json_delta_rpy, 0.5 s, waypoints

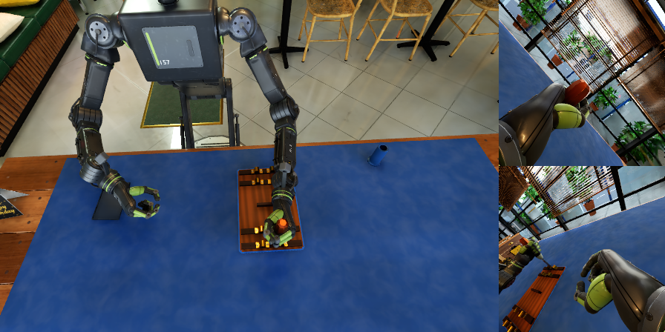R 538 -52 125, -8 90 -42, 100 9 -1, 1, tips 18 35 107, 18 59 108, 6 43 74, -10 40 66, -21 39 60. L 690 248 186, 63 -77 6, -76 -64 -12, 0, tips 35 -64 102, 20 -38 67, 6 -36 67, -9 -33 63, -22 -31 60. Base. Camera 860 225 824, -53 0 -85, 4 100 -2

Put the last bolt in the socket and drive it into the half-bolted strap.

{"right": {"position": {"x": -0.2, "y": 0.1, "z": 0.1}, "thumb": {"thumb_x": 0.0, "thumb_y": 0.6, "thumb_z": 0.0}, "index": {"index_x": 0.0, "index_y": -0.1, "index_z": -0.1}, "middle": {"middle_x": 0.0, "middle_y": 0.1, "middle_z": 0.2}, "ring": {"ring_x": 0.0, "ring_y": -0.1, "ring_z": 0.1}, "little": {"little_x": 0.1, "little_y": -0.5, "little_z": -0.6}}, "left": {"position": {"x": -1.1, "y": -0.2, "z": -1.0}, "rotation": {"roll": 0.2, "pitch": 0.2, "yaw": 0.0}, "thumb": {"thumb_x": -0.3, "thumb_y": -1.2, "thumb_z": -0.5}, "index": {"index_x": 0.5, "index_y": -8.2, "index_z": -10.8}, "middle": {"middle_x": -0.2, "middle_y": -10.5, "middle_z": -7.5}, "ring": {"ring_x": -1.8, "ring_y": -11.5, "ring_z": -8.6}, "little": {"little_x": 0.0, "little_y": -10.0, "little_z": -12.0}}, "base": {"forward": 0.0, "left": 0.1, "turn_left": 0.0}}
